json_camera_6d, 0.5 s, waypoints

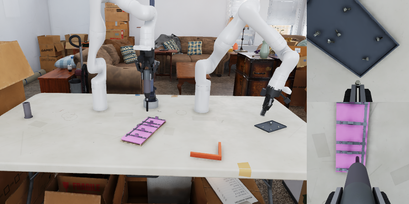R -33 -140 1310, -1 94 33, -93 -13 35, 38. L 600 52 1358, -26 90 35, -31 27 -91, 2. Camera 585, 0 -94 -33
{"right": {"position": [-0.033, -0.140, 1.310], "rotation": [-0.372, 0.306, -0.876, -0.928, -0.130, 0.349], "gripper": 0.038}, "left": {"position": [0.600, 0.052, 1.358], "rotation": [0.913, 0.349, -0.210, -0.312, 0.269, -0.911], "gripper": 0.002}}

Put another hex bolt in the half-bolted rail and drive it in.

{"right": {"position": [0.012, -0.156, 1.285], "rotation": [0.179, 0.334, -0.926, -0.984, 0.047, -0.173], "gripper": 0.028}, "left": {"position": [0.508, 0.032, 1.341], "rotation": [0.548, 0.570, -0.612, -0.741, -0.009, -0.672], "gripper": 0.001}}
